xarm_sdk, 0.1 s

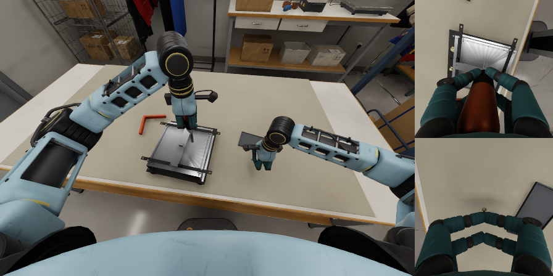R 388 -221 66, 1 2 -100, 100 -1 1, 0, tips 19 -4 109, 19 5 109, -19 5 106, -19 -5 109. L 433 61 265, 5 -2 -100, -100 0 -5, 5, tips 22 9 128, 19 -11 129, -19 -2 129, -19 8 130. Base. Head 0 55. Camera 126 -1 620, 57 0 -82, 0 -100 0
right.set_servo_cartesian([387.8, -220.5, 66.0, 179.2, -0.9, 89.6])
right.set_gripper_position(0)
right.move_thumb(18.6, -3.9, 108.7)
right.move_index(18.6, 5.2, 108.5)
right.move_middle(-18.6, 5.4, 106.4)
right.move_ring(-18.6, -4.6, 109.5)
left.set_servo_cartesian([433.0, 61.0, 264.9, -177.0, -1.0, -89.8])
left.set_gripper_position(35)
left.move_thumb(21.6, 9.4, 127.8)
left.move_index(18.6, -11.4, 129.4)
left.move_middle(-18.6, -1.9, 128.6)
left.move_ring(-18.6, 7.7, 130.5)
base.move(0.0, 0.0, 0.0)
head.move(0.0, 55.1)

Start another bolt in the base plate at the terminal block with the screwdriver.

right.set_servo_cartesian([373.1, -204.3, 69.0, 179.8, -7.2, 89.8])
right.move_thumb(18.6, 1.9, 104.4)
right.move_index(18.6, -3.9, 101.3)
right.move_middle(-18.6, -1.6, 102.2)
right.move_ring(-18.6, 6.0, 99.9)
left.set_servo_cartesian([431.6, 58.9, 265.9, -177.1, -1.2, -89.8])
left.set_gripper_position(1)
left.move_thumb(18.6, -5.1, 119.7)
left.move_index(18.6, 16.0, 112.3)
left.move_middle(-18.6, 23.9, 109.4)
left.move_ring(-18.6, -23.5, 109.2)
base.move(0.0, 0.1, 0.0)
